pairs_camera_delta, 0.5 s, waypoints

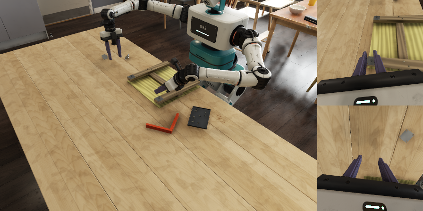R -280 -316 1512, 7 85 53, 82 -35 45, 58. L 2 -81 1226, -55 24 80, 63 -51 59, 22. Base. Camera 839, -1 -76 -65

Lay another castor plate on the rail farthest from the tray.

R: position x=-117 y=-72 z=+145 rotation rx=+8.3 ry=-12.1 rz=-4.4 | L: position x=+0 y=+0 z=+0 rotation rx=+0.1 ry=+0.0 rz=+0.0 | base forward=+0 left=+0 turn_left=+0.0
